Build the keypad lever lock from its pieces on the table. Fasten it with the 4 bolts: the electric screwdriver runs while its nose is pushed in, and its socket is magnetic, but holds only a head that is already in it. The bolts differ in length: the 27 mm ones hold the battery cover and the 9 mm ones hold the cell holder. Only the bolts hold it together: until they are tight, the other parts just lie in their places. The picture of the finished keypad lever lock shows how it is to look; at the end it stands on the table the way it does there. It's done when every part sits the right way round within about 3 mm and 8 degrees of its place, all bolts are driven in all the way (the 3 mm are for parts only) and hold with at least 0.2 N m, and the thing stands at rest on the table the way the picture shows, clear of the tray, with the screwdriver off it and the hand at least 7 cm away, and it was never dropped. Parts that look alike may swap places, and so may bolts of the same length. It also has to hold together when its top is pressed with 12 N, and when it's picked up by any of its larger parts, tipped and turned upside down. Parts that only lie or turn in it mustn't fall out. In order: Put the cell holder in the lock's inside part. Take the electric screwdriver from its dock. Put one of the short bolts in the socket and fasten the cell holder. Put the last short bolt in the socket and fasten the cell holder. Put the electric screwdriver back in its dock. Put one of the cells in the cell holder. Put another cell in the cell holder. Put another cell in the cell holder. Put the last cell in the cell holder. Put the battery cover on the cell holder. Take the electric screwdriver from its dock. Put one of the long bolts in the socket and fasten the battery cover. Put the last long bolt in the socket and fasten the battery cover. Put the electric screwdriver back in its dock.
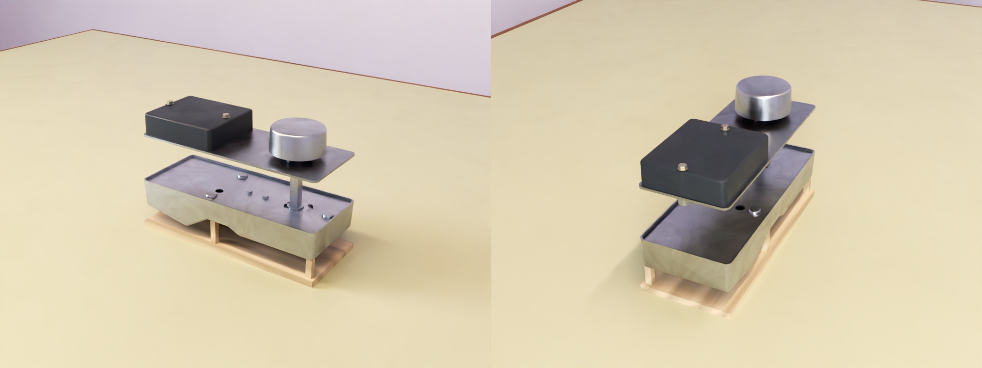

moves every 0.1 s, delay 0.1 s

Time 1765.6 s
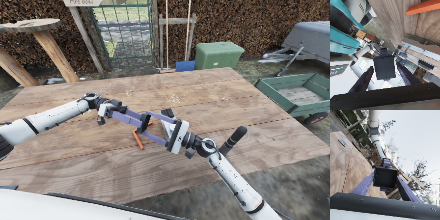C548 R478595323407487535532426558079e579610234 L480596322593513465518566573084e385568280 E509547

hold
hold
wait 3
L500500501500500500495
hold
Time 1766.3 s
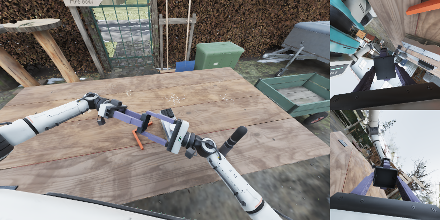C548 R479595323407488536532426558079e579610234 L480596322593513465518566573069e385569280 E509547

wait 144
R500500499500499500518
hold
hold
hold
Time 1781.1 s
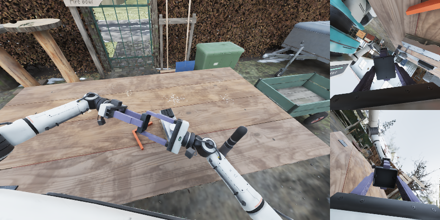C548 R478595323407488535532426559097e579610234 L479596323593513465518566573069e385568280 E509547

hold
R502500500
R504500500 L499499500
R509501498 L497499500
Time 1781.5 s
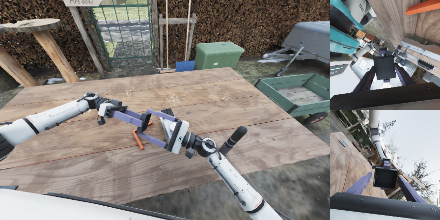C548 R479595323407488535532426559097e580610234 L479596323593513465518566573069e385568281 E509547

R515502496 L494499501
R522501494499500498500 L494499504503500501500
R529500491498500495473 L495500508506501502500
R536500490495500489500 L500501512512502505500
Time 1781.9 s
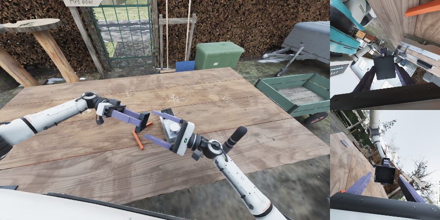C548 R487595320407490535530425559097e589608230 L477596324593515465518564575069e385567281 E509547

R542500491492500482500 L507502516519504508500
R544498491490500477500 L513503517524506510500
R545497490487500473500 L516505517527508511500
R546496490485500470500 L518506516528510512500
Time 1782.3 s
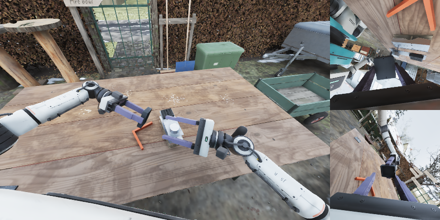C548 R508595316411529534504430571070e617585235 L482597332585540466519536591069e389563288 E509547

R546496490485500468500 L517507515528512513500
R546496491485501466500 L516508514528514513500
R547497492484502466500 L514508513527516514500
R549498492485502466500 L513507512525517515500
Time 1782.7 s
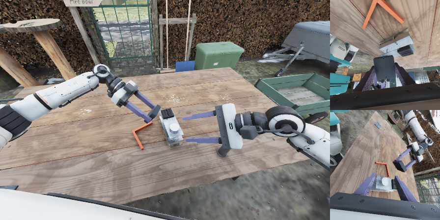C548 R528593312438575524476453585070e625565246 L489600338567569473536501593069e397558297 E509547

R552497491485501466500 L513506512523519515500
R554496491485501468500 L514506512522521515500
R554497490487501470500 L516507512520522516500
R547502491489501475500e495477516 L517507512518522517500
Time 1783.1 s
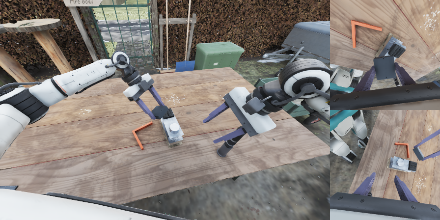C548 R552592308482598507464486592070e622553259 L496603343541590483566484574069e411551306 E509547

R534508494492501482500e498480508 L517508514517523518500
R521512496495500489500e499488503 L515510514515523517500
R510514498497499495500 L515512512512522516500
R503513500e501499500 L513514509509518514500
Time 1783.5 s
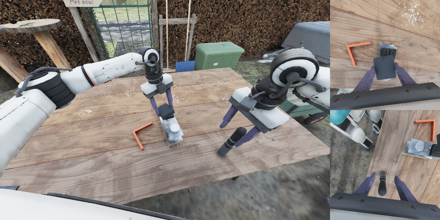C548 R563598306500600499464501593070e622548260 L504609348511599494590492542069e432546312 E509547

R500508500 L509514507506513511500
R499502500 L505514505503508506500
L503511502
L501509499
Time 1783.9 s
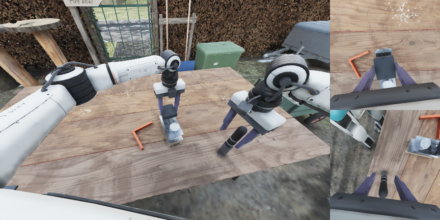C548 R563599306500600499463501593070e622547260 L507612350500600499596500529069e441545313 E509547

L499506500501500500500
hold
hold
hold
